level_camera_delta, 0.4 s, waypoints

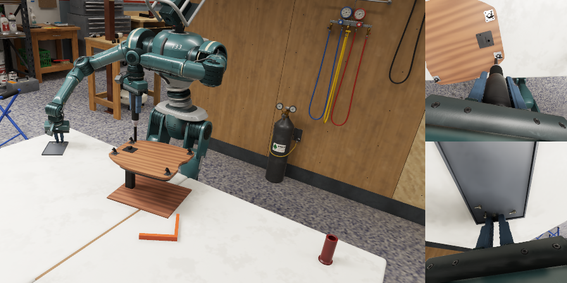R -719 790 1593, -9 93 35, -97 0 -26, 12. L -270 472 1304, 0 100 -1, -68 1 73, 35. Base. Camera 808, 4 41 91, 100 -10 0

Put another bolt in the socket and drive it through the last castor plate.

R500501500500500500490 L500504500501500500486 B500500500
